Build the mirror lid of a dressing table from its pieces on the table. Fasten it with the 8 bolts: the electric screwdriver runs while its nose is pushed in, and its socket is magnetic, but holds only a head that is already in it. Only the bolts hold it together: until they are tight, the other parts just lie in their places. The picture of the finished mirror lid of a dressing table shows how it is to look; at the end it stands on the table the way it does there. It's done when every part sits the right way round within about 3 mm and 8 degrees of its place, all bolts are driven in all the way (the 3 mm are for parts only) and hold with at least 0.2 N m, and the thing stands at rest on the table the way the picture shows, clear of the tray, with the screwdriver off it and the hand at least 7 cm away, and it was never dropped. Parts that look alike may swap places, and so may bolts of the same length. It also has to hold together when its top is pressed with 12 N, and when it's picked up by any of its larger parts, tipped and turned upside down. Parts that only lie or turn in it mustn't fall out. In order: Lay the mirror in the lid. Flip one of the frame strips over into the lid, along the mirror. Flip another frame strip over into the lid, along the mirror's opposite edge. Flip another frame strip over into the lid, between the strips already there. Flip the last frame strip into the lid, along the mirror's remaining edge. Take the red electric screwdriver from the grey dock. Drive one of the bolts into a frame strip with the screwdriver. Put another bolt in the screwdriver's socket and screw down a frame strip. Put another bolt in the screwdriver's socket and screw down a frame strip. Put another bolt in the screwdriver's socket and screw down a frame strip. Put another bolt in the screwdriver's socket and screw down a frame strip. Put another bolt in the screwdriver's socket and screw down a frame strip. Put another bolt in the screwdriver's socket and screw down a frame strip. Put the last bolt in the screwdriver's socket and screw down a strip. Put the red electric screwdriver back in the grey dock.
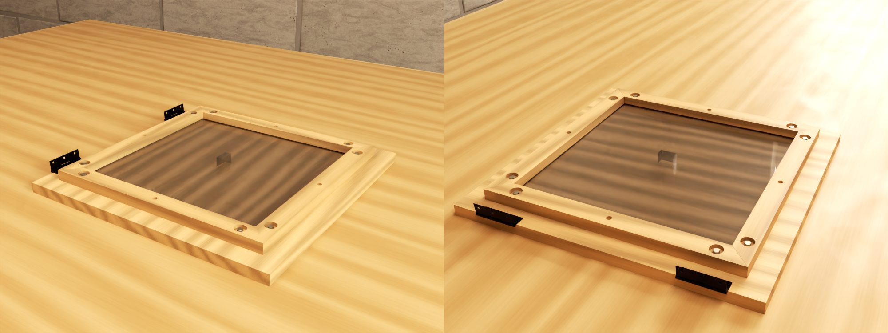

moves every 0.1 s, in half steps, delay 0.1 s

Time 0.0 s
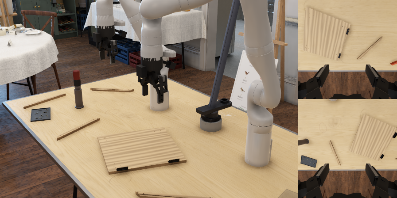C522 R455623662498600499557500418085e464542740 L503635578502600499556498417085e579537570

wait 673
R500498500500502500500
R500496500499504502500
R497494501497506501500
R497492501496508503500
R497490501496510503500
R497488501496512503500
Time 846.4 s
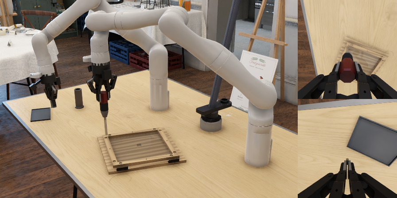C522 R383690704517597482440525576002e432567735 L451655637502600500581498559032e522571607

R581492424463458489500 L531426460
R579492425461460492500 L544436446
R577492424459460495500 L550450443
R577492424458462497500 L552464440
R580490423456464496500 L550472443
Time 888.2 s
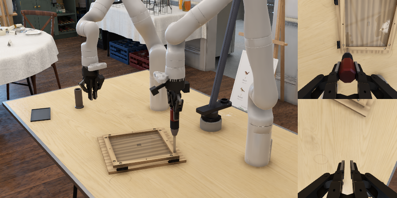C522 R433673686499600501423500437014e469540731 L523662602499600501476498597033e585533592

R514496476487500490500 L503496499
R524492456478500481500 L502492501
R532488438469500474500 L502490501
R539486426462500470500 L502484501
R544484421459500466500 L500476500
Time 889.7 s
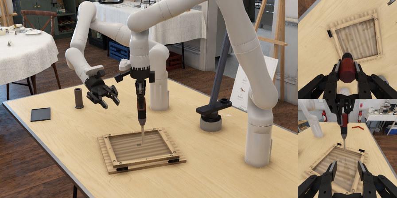C522 R461662634558540429423500437052e420593760 L488650602500600502505498600033e561540591

R545482427462502470500 L473494503
R544486433471502475500 L490496501501502503500
R536492447481500485500
R527498464 L500498500500500500500
R512500482497502498500
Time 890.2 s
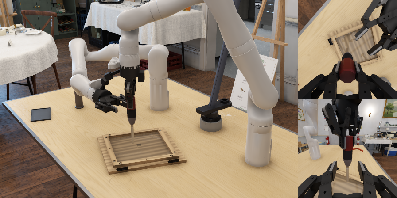C522 R472658616564504423423500436052e408636752 L481649603499600502511498599033e555543591

R507500495
R503502499
hold
hold
hold
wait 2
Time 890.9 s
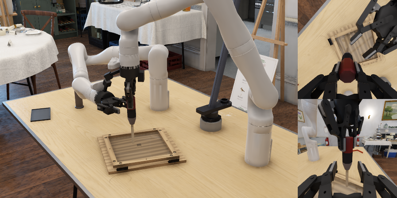C522 R474658613563502422422499437052e408639750 L481649603500600502511498599033e555543591

L500498500499500502500
hold
hold
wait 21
R503498495500498500500
R510498483502494501500
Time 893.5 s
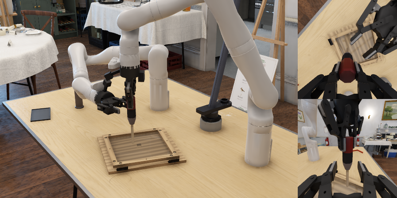C522 R474658613563502422422499437052e408639749 L481649603499600501511499599033e556543591

R517498473502492501500
R523500467500494500500
R527500467
R528500470
R524500474499500502500
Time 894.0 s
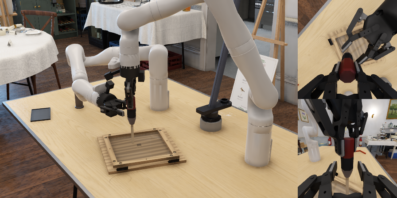C522 R479658607567502426426500433052e406639740 L481649603499600501511499599033e556543591

R522500478
R516500484
R507500492
hold
hold
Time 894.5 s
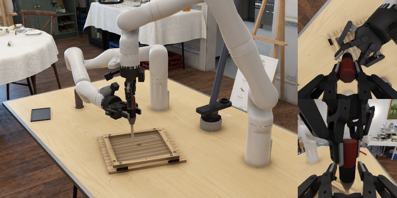C522 R484658601567503426426499433052e406641733 L481649603499600501511499599033e556543591

R500500500500500500460
R500500500500500500460
R500500500500500500460
R500500500500500500462
hold
hold
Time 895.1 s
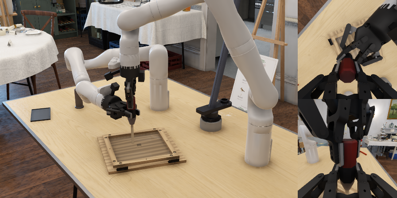C522 R484658601567503426426499433032e406641733 L481649603499600501511499599033e556543591

L500500500
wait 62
R500498500500500500500
hold
hold
hold
L500500500500500500519
hold
hold
hold
hold
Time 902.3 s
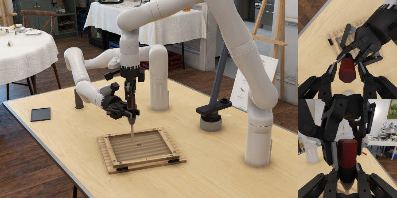C522 R484658601567503426426499433032e406641733 L481649603499600501511499599052e556543591

hold
L500498500
L502480501
L502460501
L502438501
R498500503 L506434494
